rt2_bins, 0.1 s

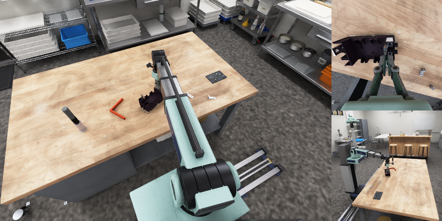R 714 -148 126, -3 6 -100, 35 -94 -6, 4. Base. Camera 20 138 899, 52 -25 -82, -44 -90 0

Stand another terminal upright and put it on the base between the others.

0 127 128 127 128 128 128 255 128 128 128
